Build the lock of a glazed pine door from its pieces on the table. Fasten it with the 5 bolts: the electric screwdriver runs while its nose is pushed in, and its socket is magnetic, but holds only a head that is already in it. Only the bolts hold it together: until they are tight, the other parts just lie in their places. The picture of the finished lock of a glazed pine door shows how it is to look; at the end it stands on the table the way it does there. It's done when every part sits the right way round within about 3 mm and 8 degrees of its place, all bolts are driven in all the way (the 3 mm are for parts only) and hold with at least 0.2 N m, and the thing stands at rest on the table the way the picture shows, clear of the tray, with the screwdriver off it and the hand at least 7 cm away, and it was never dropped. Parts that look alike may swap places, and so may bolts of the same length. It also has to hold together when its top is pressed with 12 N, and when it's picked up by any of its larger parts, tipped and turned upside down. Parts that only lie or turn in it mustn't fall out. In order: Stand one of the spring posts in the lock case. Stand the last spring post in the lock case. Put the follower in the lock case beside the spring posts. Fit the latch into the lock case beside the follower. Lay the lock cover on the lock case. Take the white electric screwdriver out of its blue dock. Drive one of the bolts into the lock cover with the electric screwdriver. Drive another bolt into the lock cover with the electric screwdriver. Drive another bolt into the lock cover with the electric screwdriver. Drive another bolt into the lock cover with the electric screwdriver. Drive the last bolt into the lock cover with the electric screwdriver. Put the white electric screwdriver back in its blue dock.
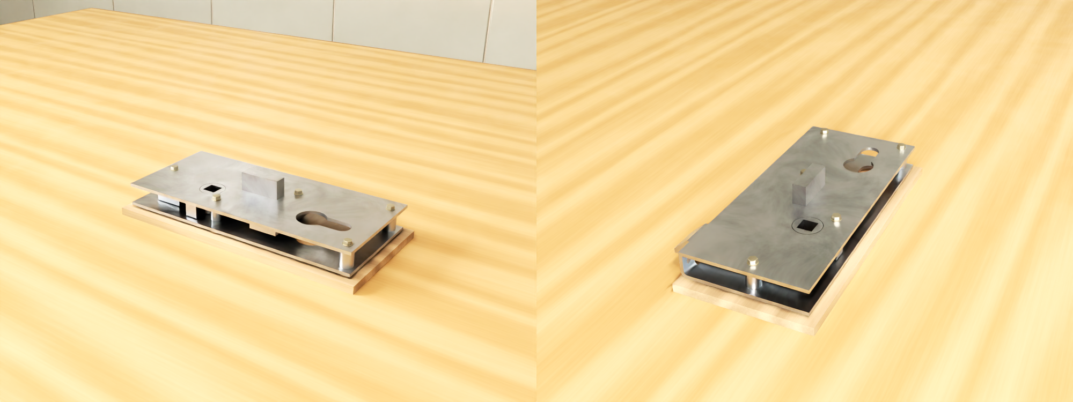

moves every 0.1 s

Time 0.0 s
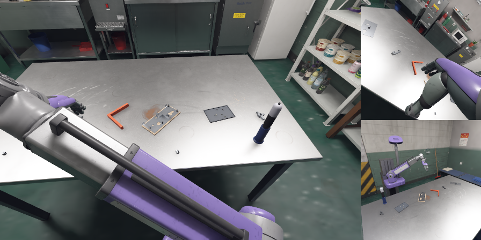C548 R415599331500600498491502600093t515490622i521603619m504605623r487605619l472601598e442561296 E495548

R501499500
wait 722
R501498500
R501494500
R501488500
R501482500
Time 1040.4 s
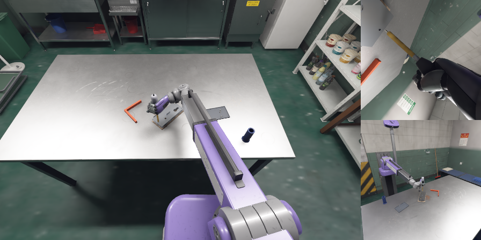C555 R454679401403509522480517404000t536566601i519531574m506528574r492526569l480527569e513658391 E501555

hold
Rm500500499
hold
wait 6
R501499500
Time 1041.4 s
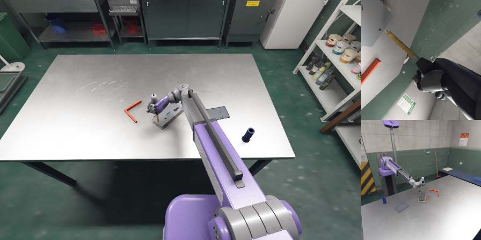C555 R454679401403509522480517404000t536566601i519531574m506529574r492526569l480527569e513658391 E501555

R500500502m499501499
R499501504
R499501505
R500501503
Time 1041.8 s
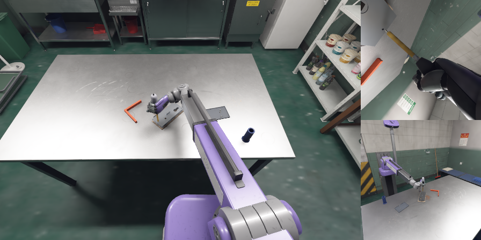C555 R453680402403509522480517404000t536566601i519531574m505529574r492526569l480527569e512659393 E501555

R501502501
R501502498m501500500
R501502498
R501501498
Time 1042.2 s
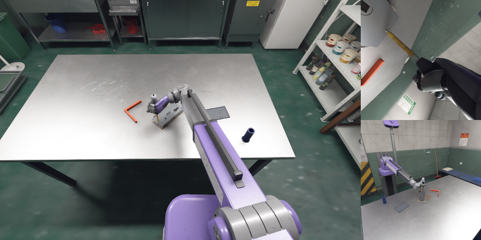C555 R453682402403509522480517404000t536566601i519531574m505529574r492526569l480527569e512660393 E501555

R502501498
Rm500499499
hold
R501499499
hold
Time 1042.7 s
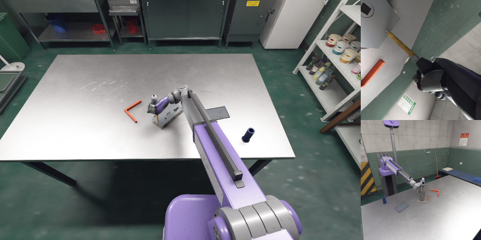C555 R453682402403509522480517404000t536565601i519531574m506529574r492526569l480527569e512661393 E501555

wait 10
Rl502500481
Rm500501500
hold
Rt497505498
hold
hold
Rl503500481
hold
Ri501498492m500499499
Rt498505497
hold
hold
hold
hold
hold
Ri501499492
hold
hold
hold
hold
Rt498505496
hold
hold
Rm499500500
hold
Rt499504498
hold
Rm501501500
hold
hold
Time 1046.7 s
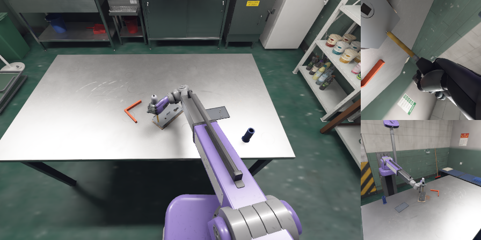C555 R453682402403509522480517404000t536566601i519531573m505529574r492526569l480527569e512661393 E501555

Rm500500499
hold
hold
hold
hold
Rm500499499
Ri500499491
hold
hold
hold
hold
Rt498505498
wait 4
R500500499i501499492
R500501499
R499503500
hold
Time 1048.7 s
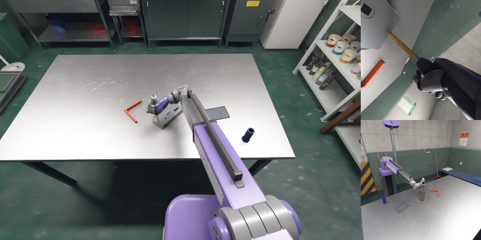C555 R453683402403510522480517404000t536565602i519531573m505529574r492526569l480527569e512661394 E501555

hold
R501501499m501500500
R501502499
hold
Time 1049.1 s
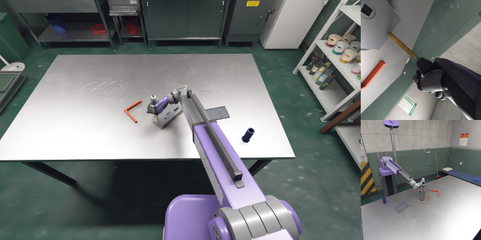C555 R453683402403511522480517404000t536565602i519531573m506529574r492526569l480527569e511661394 E501555

Rt497505497
hold
R500502500m499501499
hold
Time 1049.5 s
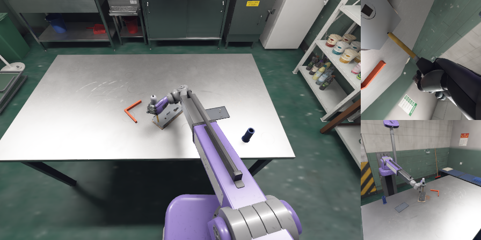C555 R453684403403511522480517404000t536565602i519531573m506529574r492526569l480527569e511661394 E501555

hold
R501502499
Rt498505497l502500481
Rm500499500
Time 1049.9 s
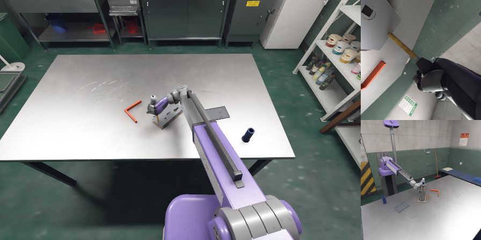C555 R453684402403511522480517404000t536565602i519531574m505529574r492526569l480527569e511662394 E501555

hold
R501502500
hold
R500503500l503500481
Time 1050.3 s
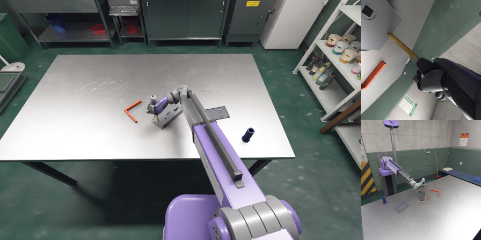C555 R453684403403511522480517404000t536565602i519531574m505529574r491526569l479527569e511662394 E501555

hold
R501502499
hold
R501503500
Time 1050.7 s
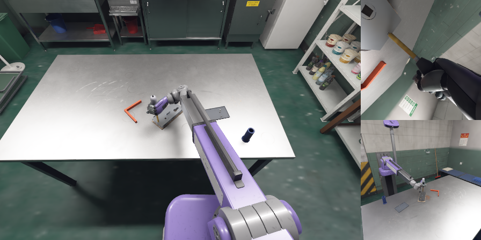C555 R452684403403511522480518404000t536565602i519531574m505529574r491526569l480527569e511661394 E501555

Rt499505497m501500499
hold
hold
R501502499
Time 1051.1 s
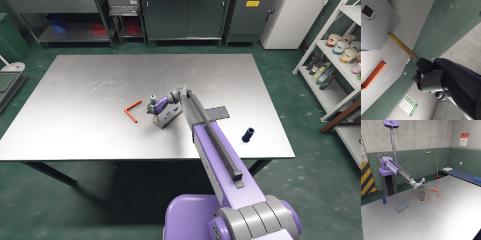C555 R452684403403512522481517403000t536565602i519531574m506529574r491526569l480527569e511662394 E501555

Rm500500499
R501503499
Rr501503483l504500481
hold
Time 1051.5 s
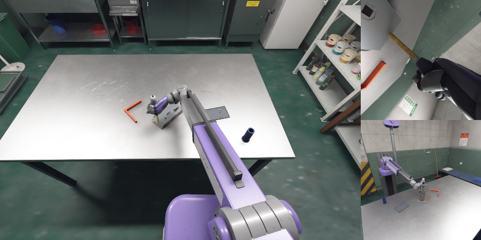C555 R452684403403512522481518404000t536565602i519531574m506529574r492526569l480527569e511662394 E501555

Rm499500499
R501503500
Rl503500481
Ri502499492
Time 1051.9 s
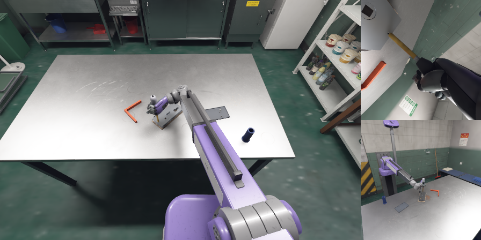C555 R452684403403512522481518403000t536565602i519531574m505529574r492526569l480527569e511662394 E501555

hold
hold
Rr500502483
hold
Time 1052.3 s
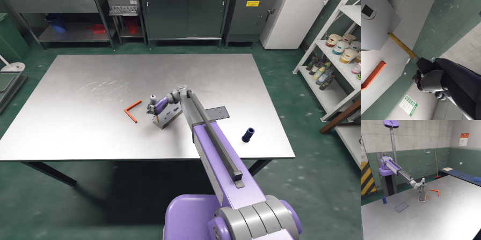C555 R452684403403512522481518403000t536565602i520531574m505529574r492526569l480527569e511662394 E501555

Ri501499492m501500500
hold
Rt498504497
Rl502500481
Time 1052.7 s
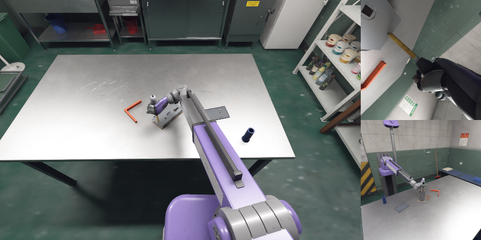C555 R452684403403512522481518403000t536565602i519531574m506529574r492526569l480527569e511662394 E501555

hold
Ri500499491
R501502500
hold
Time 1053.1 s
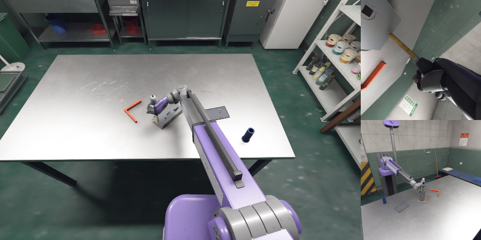C555 R452684403403512522481517403000t536565601i519531574m506529574r492526569l479527569e511662394 E501555

Rt498504498l503500481
Rm499500499
hold
hold
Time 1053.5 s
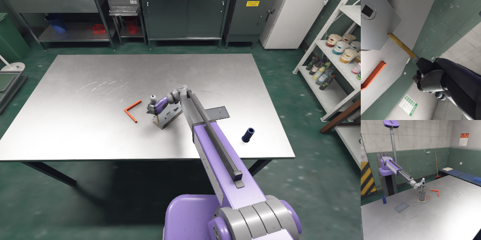C555 R452684403403511522480517403000t536565601i519531574m505529574r492526569l480527569e511662394 E501555

Rr500502483
hold
hold
R501501499
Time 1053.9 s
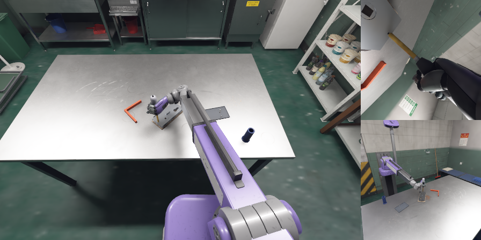C555 R452684403403511522480517403000t536565601i519531574m505529574r492526569l480527569e511662394 E501555

R501500499l504500481
R502498499m501500500
R502498499
R503497499
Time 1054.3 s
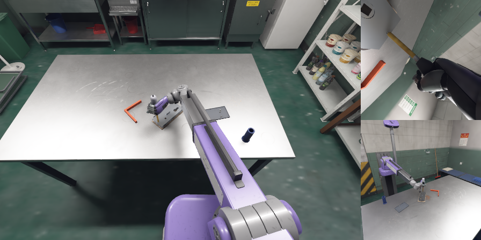C555 R453683402403511522480518404000t536565601i519531574m506529574r492526569l480527569e511661394 E501555

Rl503500481
R502498500
R502498500
R501498500m500500499
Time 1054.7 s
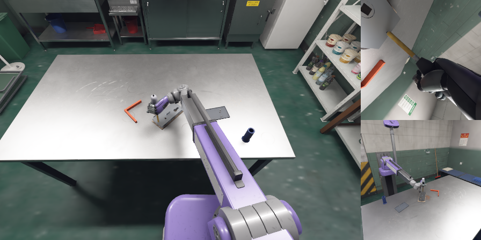C555 R453683402403510522480517404000t536565601i519531574m506529574r492526569l480527569e512661394 E501555

R501498500
Rt498505498i501499492
hold
hold
hold
Rm499500499l502500481
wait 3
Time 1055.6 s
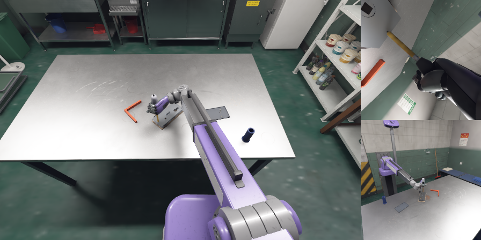C555 R453683403403509522480517404000t536565602i519531574m505529574r492526569l480527569e512661394 E501555

R501499499
R500500499l503500481
R500502499
R499503499m501500500
R500503499i501499491
hold
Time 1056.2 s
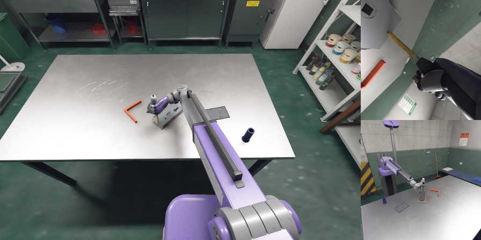C555 R453683403403510522480517404000t536565602i519531574m506529574r492526569l480527569e511662394 E501555

hold
R501502500
Rt497506496
R501502499
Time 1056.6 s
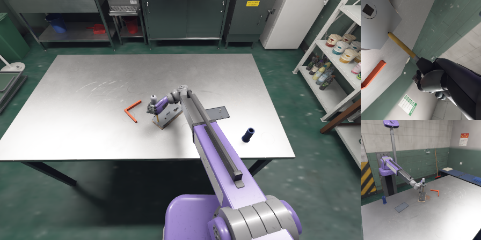C555 R453684403403511522480517404000t536565602i519531574m506529574r492526569l480527569e511662394 E501555

R500502499
Rt498505497
hold
hold
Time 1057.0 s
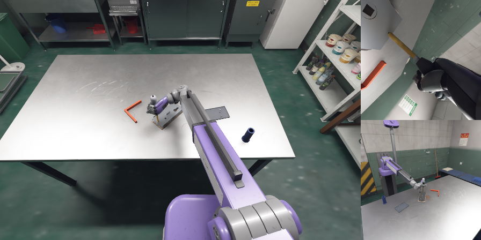C555 R452684403403511522480517404000t536565602i519531574m506529574r492526569l480527569e511662394 E501555

R501502500
Rm499500499
hold
R501502499
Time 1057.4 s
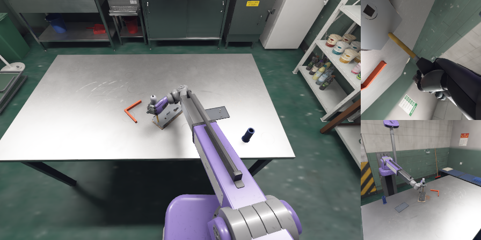C555 R452684403403511522480517403000t536565602i519531574m505529574r492526569l480527569e511662394 E501555

hold
R500502499
R500502500
Rm501499500
